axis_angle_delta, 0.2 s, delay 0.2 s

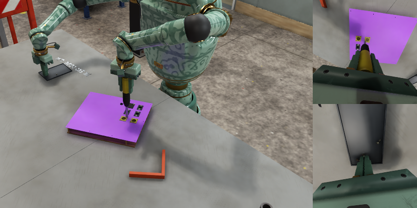R 514 -467 15, 0 0 -100, -10 99 0, 2. L 445 100 188, -1 0 -100, 41 -91 0, 30. Base. Camera 1139 922 972, -57 -53 -63, -71 71 4

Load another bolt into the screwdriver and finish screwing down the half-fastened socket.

right position: 0.1 0.0 -0.1; gripper: 0.0
left position: -0.1 0.1 -0.6; rotation: -0.63 0.77 -0.13 0.2; gripper: 2.0
base: 0.0 0.0 0.0
